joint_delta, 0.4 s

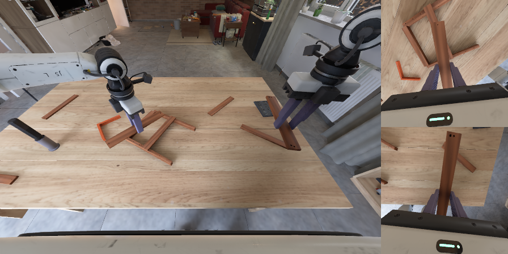R joints 127 60 -121 108 -73 86 49, 424 -313 258, 0 0 -100, -12 -99 0, 35. L joints 102 42 -106 100 -88 83 12, 487 220 176, 6 9 -99, -71 -70 -10, 35. Torso joints 372. Base. Head 0 50. Camera 147 0 576, 64 0 -77, 0 -100 0

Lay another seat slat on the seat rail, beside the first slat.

R499501500501500499500466 L437341474367452457643465 T501
